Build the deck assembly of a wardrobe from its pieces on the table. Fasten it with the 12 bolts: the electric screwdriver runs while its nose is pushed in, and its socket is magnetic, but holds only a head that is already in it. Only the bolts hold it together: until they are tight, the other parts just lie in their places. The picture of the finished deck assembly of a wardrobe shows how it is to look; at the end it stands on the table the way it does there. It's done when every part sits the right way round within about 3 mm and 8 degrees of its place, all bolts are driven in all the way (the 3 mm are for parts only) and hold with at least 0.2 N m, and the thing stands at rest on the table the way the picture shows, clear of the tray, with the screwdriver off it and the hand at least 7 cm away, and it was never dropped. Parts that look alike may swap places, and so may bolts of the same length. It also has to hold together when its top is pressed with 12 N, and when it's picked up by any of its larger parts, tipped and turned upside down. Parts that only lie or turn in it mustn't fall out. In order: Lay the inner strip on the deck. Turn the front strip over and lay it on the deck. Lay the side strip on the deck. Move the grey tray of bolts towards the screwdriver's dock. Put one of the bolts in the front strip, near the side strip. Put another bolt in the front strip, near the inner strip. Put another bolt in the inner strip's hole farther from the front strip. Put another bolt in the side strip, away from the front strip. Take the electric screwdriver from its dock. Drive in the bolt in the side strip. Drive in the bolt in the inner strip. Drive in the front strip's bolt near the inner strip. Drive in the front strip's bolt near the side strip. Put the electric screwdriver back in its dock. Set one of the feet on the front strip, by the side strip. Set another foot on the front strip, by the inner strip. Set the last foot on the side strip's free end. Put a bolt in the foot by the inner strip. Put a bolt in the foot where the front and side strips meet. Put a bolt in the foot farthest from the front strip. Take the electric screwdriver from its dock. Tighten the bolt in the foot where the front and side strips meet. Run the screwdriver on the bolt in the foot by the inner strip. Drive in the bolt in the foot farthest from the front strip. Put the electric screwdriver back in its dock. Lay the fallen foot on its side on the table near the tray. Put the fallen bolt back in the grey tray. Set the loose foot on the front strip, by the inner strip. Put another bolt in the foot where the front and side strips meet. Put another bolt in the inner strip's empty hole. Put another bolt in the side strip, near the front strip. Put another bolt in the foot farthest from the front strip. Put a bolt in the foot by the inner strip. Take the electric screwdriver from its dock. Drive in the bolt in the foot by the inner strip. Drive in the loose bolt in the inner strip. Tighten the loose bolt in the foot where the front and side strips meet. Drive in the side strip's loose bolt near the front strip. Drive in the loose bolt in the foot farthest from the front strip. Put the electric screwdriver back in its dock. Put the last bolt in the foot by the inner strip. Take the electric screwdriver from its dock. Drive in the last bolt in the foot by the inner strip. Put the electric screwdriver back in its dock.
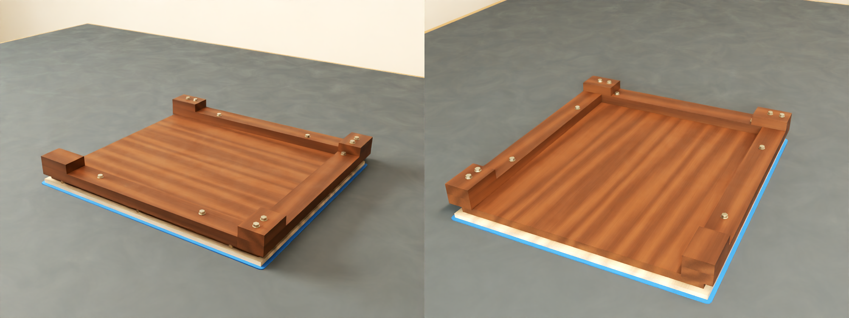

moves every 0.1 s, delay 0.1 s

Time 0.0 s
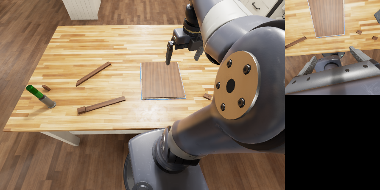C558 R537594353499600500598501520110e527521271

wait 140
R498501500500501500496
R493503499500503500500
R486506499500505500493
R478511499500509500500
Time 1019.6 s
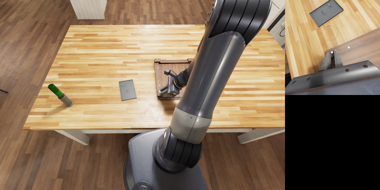C559 R530666357449585512514494599016e551537322

hold
hold
hold
hold
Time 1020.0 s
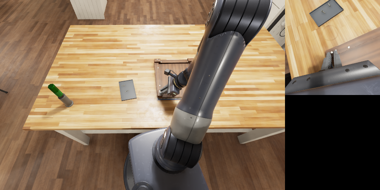C559 R530666357449585512514494599011e551537322

hold
hold
hold
hold
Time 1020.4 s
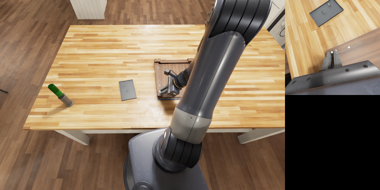C559 R530666357449585512514494599011e551537322

hold
hold
hold
hold
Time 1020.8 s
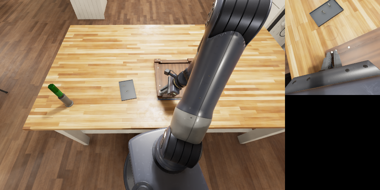C559 R530666357449585512514494599011e551537322

hold
hold
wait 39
R500497499
R499493498500501500500
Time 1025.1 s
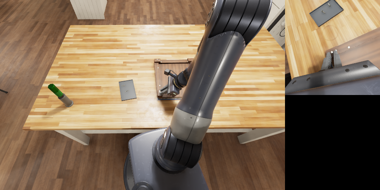C559 R530666357449585512514494599011e550537322

R497490500498503501500
R494489502495507502500
R489489504491514504500
R485490505487519506500
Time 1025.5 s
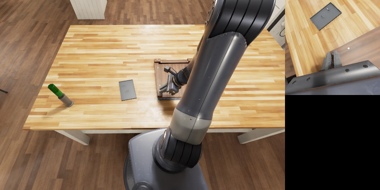C559 R527661358448584511526503597011e548534319

R482494507483524507500
R480496507480527508500
R480498508478529508500
R481498509478528508500
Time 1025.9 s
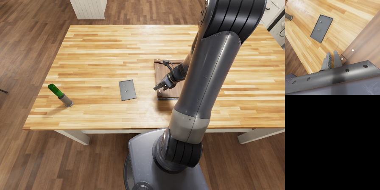C559 R520659361443582509554529579011e545535320

R480498509478528508500
R480499509477528507500
R479500508476527507500
R480500508476527507500
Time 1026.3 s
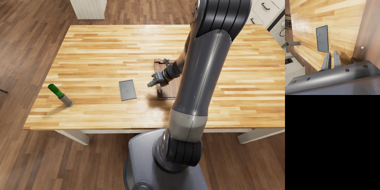C559 R511659365438578506574557535011e542537324

R480499508476526506500
R480498508475526506500
R481500507474526506500
R482500508474526506500
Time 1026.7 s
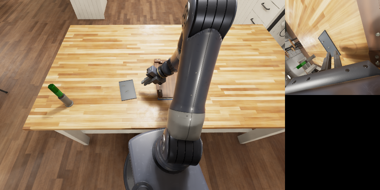C559 R502659368433574503572567481011e539540328

R482500507473525505500
R481501507473524505500
R480504507473523505500
R480508507472524504500
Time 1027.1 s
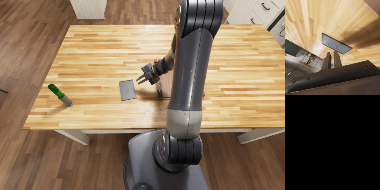C559 R492660372427568499547549427011e535545334

R481512507472523503500
R482514507473521504500
R484515507475519503500
R486514506479515502500
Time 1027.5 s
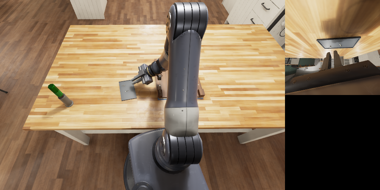C559 R485665375423564496521519404011e532551340

R490509503486510502500
R495504502492507501500
R498501501
hold
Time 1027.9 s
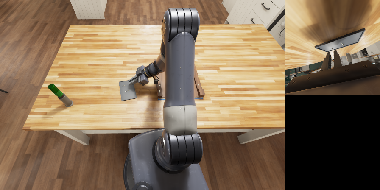C559 R481669377422562495507500400011e529556344

R501499499500500500500
R501499499
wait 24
R499500499
R496501498500499500500
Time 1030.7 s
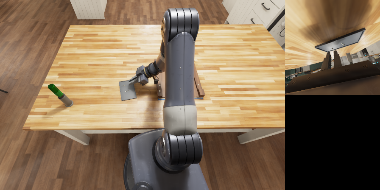C559 R481669377422562494507500400011e529556344

R491502498
R484504499500498500500
R481506499500497501500
R483507499500497501500
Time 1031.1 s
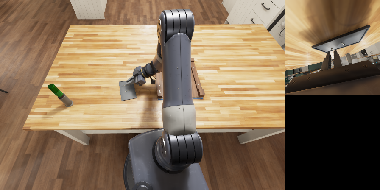C559 R476671376422562492510500400011e526557345

R488507499
R493507499
R497506499
R499504499
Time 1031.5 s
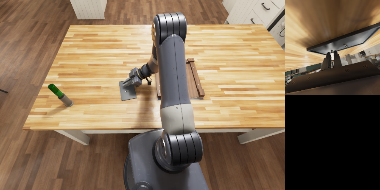C559 R471674376422561491512500401011e523561347

R499502499
hold
hold
R500500499500500500489
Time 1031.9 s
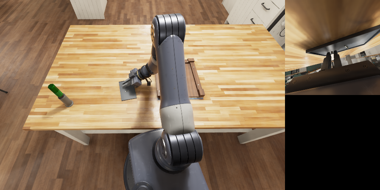C559 R471675376421561491512500401011e522562348

hold
hold
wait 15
R501499499
R501496499
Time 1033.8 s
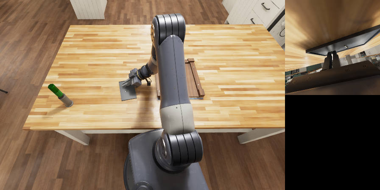C559 R471675376421561491512500401006e522562347

R502492500501499499500
R507488502503499498500
R515483506505498497500
R526479510508496495500
